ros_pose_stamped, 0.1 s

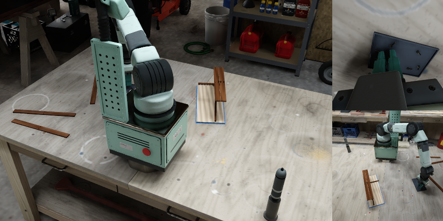R 415 354 37, -1 1 -100, -75 -66 0, 10. Camera -927 -554 1003, 72 37 -58, 45 -89 -1
pose: {position: {x: 0.4150, y: 0.3535, z: 0.0369}, orientation: {x: -0.911, y: 0.413, z: 0.010, w: 0.004}}
gripper: {position: 0.0101}

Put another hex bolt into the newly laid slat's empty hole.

pose: {position: {x: 0.4137, y: 0.3547, z: 0.0369}, orientation: {x: -0.909, y: 0.417, z: 0.010, w: 0.004}}
